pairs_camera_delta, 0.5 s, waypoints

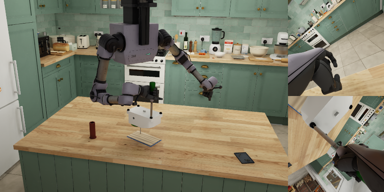R 108 8 1665, 98 18 -6, 7 0 100, 0, tips 33 78 94, 26 110 122, 5 36 68, -11 31 66, -25 27 67. L 569 35 2410, -2 94 33, 2 33 -94, 11, tips 16 -28 108, 22 -64 110, 5 -44 74, -11 -40 66, -27 -38 59. Base. Camera 901, 1 -94 -33

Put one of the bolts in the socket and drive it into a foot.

R: position x=+0 y=+4 z=+2 rotation rx=+0.0 ry=-0.1 rz=+0.3 thumb thumb_x=+0 thumb_y=+0 thumb_z=-1 index index_x=+0 index_y=+0 index_z=-1 middle middle_x=+0 middle_y=+7 middle_z=-10 ring ring_x=-1 ring_y=+9 ring_z=-17 little little_x=-2 little_y=+11 little_z=-22 | L: position x=+0 y=+0 z=+0 grip=+1 thumb thumb_x=+0 thumb_y=+1 thumb_z=+0 index index_x=+0 index_y=+0 index_z=+0 middle middle_x=+0 middle_y=+0 middle_z=+0 ring ring_x=+0 ring_y=+0 ring_z=+0 little little_x=+0 little_y=+0 little_z=+0 | base forward=+0 left=+0 turn_left=+0.0
